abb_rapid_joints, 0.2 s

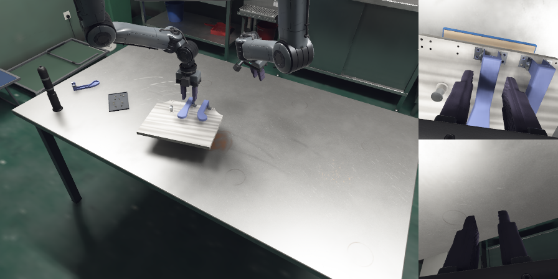R joints -11 13 -22 90 39 -63 37, 384 -305 183, 27 -33 -90, 77 64 0, 27. L joints 19 11 -66 74 -52 -62 -86, 283 8 143, -1 0 -100, -32 -95 0, 38. Torso joints 732. Base. Camera -811 -29 900, 73 -3 -68, -4 -100 1
T_ROB_R: MoveAbsJ [-11.0,12.7,-21.6,90.4,39.1,-62.9,37.3], vmax, fine, tool0;
T_ROB_R: g_MoveTo 26.5;
T_ROB_L: MoveAbsJ [18.5,11.4,-65.7,74.3,-52.1,-61.9,-86.0], vmax, fine, tool0;
T_ROB_L: g_MoveTo 37.7;
Set_torso [731.9];
Set_base [0.0,0.0,0.0];

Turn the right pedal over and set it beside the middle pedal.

T_ROB_R: MoveAbsJ [-11.0,12.8,-21.7,90.5,39.2,-63.0,37.2], vmax, fine, tool0;
T_ROB_L: MoveAbsJ [16.9,10.1,-58.6,77.6,-60.9,-67.1,-83.0], vmax, fine, tool0;
Set_base [0.0,-0.1,0.0];
